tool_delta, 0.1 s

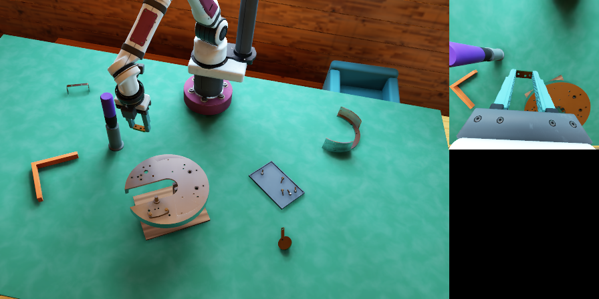R -173 878 787, 4 98 20, 97 1 -24, 35. Camera 1042, 6 77 63, 100 -7 0

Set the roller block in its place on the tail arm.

R471507493503500481465
